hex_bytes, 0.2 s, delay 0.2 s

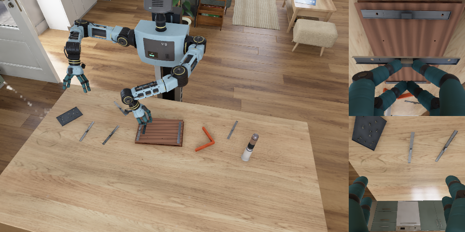R -564 881 937, -10 88 -45, 98 0 -22, 112, tips 19 -66 131, 19 66 131, -19 66 131, -19 -66 131. L -164 1045 826, 41 91 -3, 9 -1 100, 13, tips 18 14 131, 19 -14 131, -19 -6 130, -19 6 130. Base. Camera 1166, 0 77 64, 100 1 0

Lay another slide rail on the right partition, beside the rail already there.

80080080080080080000080080080080080080080080080080080080083F7FD90B7F88007F4FFF800800800800800800800800800800800800800800800
